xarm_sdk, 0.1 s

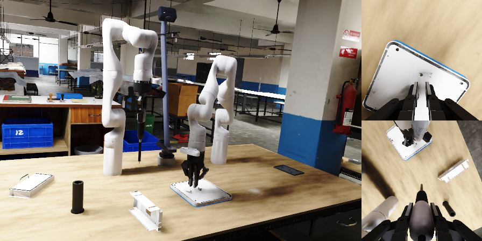R 341 -299 344, 0 1 -100, 86 -50 -1, 34. L 418 -67 64, 0 0 -100, -85 -52 0, 15. Camera 1456 -725 551, -86 47 -18, 47 88 8
right.set_servo_cartesian([340.9, -299.4, 344.4, -179.6, -0.7, 59.7])
right.set_gripper_position(340)
left.set_servo_cartesian([418.1, -67.1, 64.5, -180.0, -0.1, -58.6])
left.set_gripper_position(147)

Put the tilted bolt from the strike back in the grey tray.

right.set_servo_cartesian([340.9, -299.5, 345.3, -179.6, -0.7, 59.7])
right.set_gripper_position(0)
left.set_servo_cartesian([417.4, -66.1, 64.0, -180.0, -0.1, -60.5])
